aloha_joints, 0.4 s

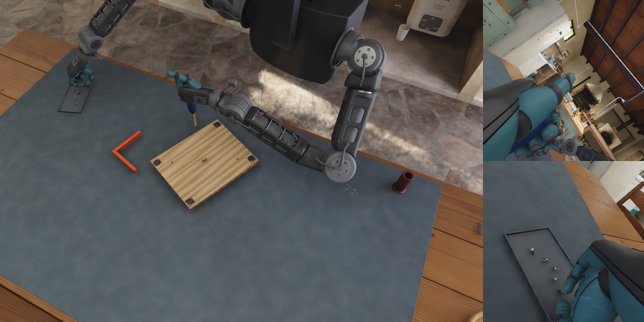R joints -8 94 -30 73 94 -21 16, 416 -752 28, -5 0 -100, 87 -49 -4, 3, tips 17 34 106, 18 60 107, 7 43 74, -10 40 66. L joints 43 18 -66 117 50 -18 91, 342 -224 339, -47 -88 6, -88 47 -3, 0, tips 65 -96 79, 22 -35 70, 5 -35 71, -11 -32 69. Torso joints 305. Base. Camera 940 442 1172, -44 -32 -84, -58 81 0
[0.753, 0.313, -1.158, 2.035, 0.879, -0.310, 1.586, 0.00, 0.065, -0.096, 0.079, 0.022, -0.035, 0.070, 0.005, -0.035, 0.071, -0.011, -0.032, 0.069, -0.136, 1.642, -0.532, 1.282, 1.647, -0.373, 0.286, 0.03, 0.017, 0.034, 0.106, 0.018, 0.060, 0.107, 0.007, 0.043, 0.074, -0.010, 0.040, 0.066, 0.305, 0.000, 0.000, 0.000]

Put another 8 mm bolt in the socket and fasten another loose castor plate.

[0.771, 0.310, -1.148, 2.029, 0.888, -0.323, 1.588, 0.00, 0.064, -0.096, 0.079, 0.022, -0.036, 0.065, 0.005, -0.038, 0.065, -0.011, -0.034, 0.065, -0.048, 1.468, -0.449, 1.086, 1.851, -0.412, -0.181, 0.03, 0.017, 0.034, 0.106, 0.018, 0.060, 0.107, 0.007, 0.043, 0.073, -0.010, 0.040, 0.066, 0.306, 0.000, 0.000, 0.000]
